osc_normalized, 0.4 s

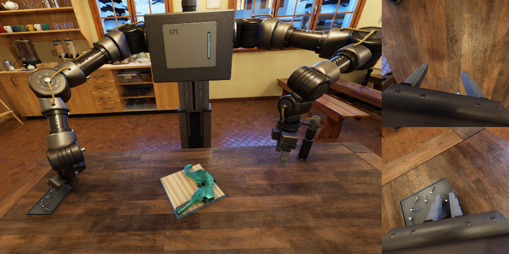R 419 -560 29, -21 -64 -74, -95 30 1, 19. L 390 335 142, 0 -1 -100, 97 -25 0, 80. Base. Camera 913 33 572, -87 -5 -49, -3 100 -5

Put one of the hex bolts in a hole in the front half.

[0.002, -0.009, -0.047, 0.000, 0.000, -0.021, 0.70, 0.000, 0.000, 0.000, 0.000, 0.000, 0.000, -0.46, 0.000, 0.000, 0.000]
